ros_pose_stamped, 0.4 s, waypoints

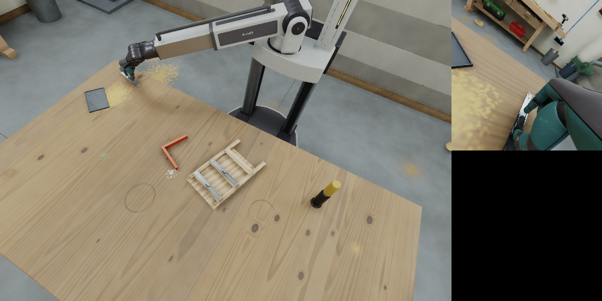R 443 -681 21, 0 -3 -100, -20 -98 3, 15, tips 15 24 122, 15 71 123, 6 36 87, -9 31 79, -18 32 70. Base. Camera 1120 234 943, -50 -21 -84, -50 86 7
pose: {position: {x: 0.4425, y: -0.6812, z: 0.0206}, orientation: {x: 0.995, y: -0.100, z: 0.000, w: 0.017}}
gripper: {position: 0.0148}
thumb: {thumb_x: 0.0147, thumb_y: 0.0238, thumb_z: 0.1220}
index: {index_x: 0.0150, index_y: 0.0711, index_z: 0.1231}
middle: {middle_x: 0.0062, middle_y: 0.0361, middle_z: 0.0867}
ring: {ring_x: -0.0086, ring_y: 0.0315, ring_z: 0.0785}
little: {little_x: -0.0182, little_y: 0.0322, little_z: 0.0704}
base: {forward: 0.0000, left: 0.0000, turn_left: 0.000}

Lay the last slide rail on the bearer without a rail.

pose: {position: {x: 0.4424, y: -0.6806, z: 0.0159}, orientation: {x: 0.995, y: -0.100, z: 0.000, w: 0.017}}
thumb: {thumb_x: 0.0146, thumb_y: 0.0237, thumb_z: 0.1220}
index: {index_x: 0.0149, index_y: 0.0713, index_z: 0.1231}
middle: {middle_x: 0.0062, middle_y: 0.0361, middle_z: 0.0869}
ring: {ring_x: -0.0086, ring_y: 0.0314, ring_z: 0.0781}
little: {little_x: -0.0173, little_y: 0.0325, little_z: 0.0701}
base: {forward: 0.0000, left: 0.0001, turn_left: 0.000}
